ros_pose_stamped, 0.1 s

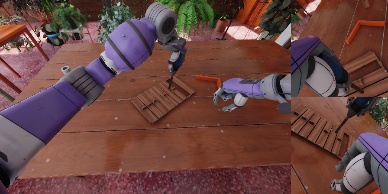R 483 -197 133, 1 0 -100, 71 71 1, 9, tips 15 30 124, 15 64 125, 7 44 74, -10 40 66. L 621 -12 166, -3 1 -100, -82 57 3, 27, tips 16 -27 124, 20 -69 125, 4 -69 124, -12 -66 122. Base. Head 13 50. Camera 182 17 472, 63 14 -77, 22 -97 0
right_pose: {position: {x: 0.4829, y: -0.1970, z: 0.1329}, orientation: {x: 0.383, y: 0.924, z: 0.002, w: 0.002}}
right_gripper: {position: 0.0091}
right_thumb: {thumb_x: 0.0152, thumb_y: 0.0297, thumb_z: 0.1241}
right_index: {index_x: 0.0153, index_y: 0.0638, index_z: 0.1255}
right_middle: {middle_x: 0.0066, middle_y: 0.0437, middle_z: 0.0739}
right_ring: {ring_x: -0.0099, ring_y: 0.0405, ring_z: 0.0659}
left_pose: {position: {x: 0.6207, y: -0.0117, z: 0.1659}, orientation: {x: 0.462, y: -0.887, z: -0.012, w: 0.013}}
left_gripper: {position: 0.0272}
left_thumb: {thumb_x: 0.0157, thumb_y: -0.0270, thumb_z: 0.1236}
left_index: {index_x: 0.0200, index_y: -0.0695, index_z: 0.1251}
left_middle: {middle_x: 0.0039, middle_y: -0.0689, middle_z: 0.1239}
left_ring: {ring_x: -0.0120, ring_y: -0.0660, ring_z: 0.1218}
base: {forward: 0.0000, left: 0.0000, turn_left: 0.000}
head: {pan: 0.225, tilt: 0.874}

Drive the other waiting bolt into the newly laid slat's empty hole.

right_pose: {position: {x: 0.4826, y: -0.1970, z: 0.1329}, orientation: {x: 0.383, y: 0.924, z: 0.002, w: 0.002}}
right_gripper: {position: 0.0088}
right_thumb: {thumb_x: 0.0154, thumb_y: 0.0303, thumb_z: 0.1241}
right_index: {index_x: 0.0152, index_y: 0.0631, index_z: 0.1255}
right_middle: {middle_x: 0.0066, middle_y: 0.0437, middle_z: 0.0735}
right_ring: {ring_x: -0.0099, ring_y: 0.0407, ring_z: 0.0659}
left_pose: {position: {x: 0.6284, y: 0.0162, z: 0.1653}, orientation: {x: 0.462, y: -0.887, z: -0.013, w: 0.013}}
left_gripper: {position: 0.0121}
left_thumb: {thumb_x: 0.0179, thumb_y: -0.0550, thumb_z: 0.1127}
left_index: {index_x: 0.0194, index_y: -0.0523, index_z: 0.1201}
left_middle: {middle_x: 0.0052, middle_y: -0.0601, middle_z: 0.1201}
base: {forward: 0.0001, left: -0.0002, turn_left: 0.000}
head: {pan: 0.223, tilt: 0.874}
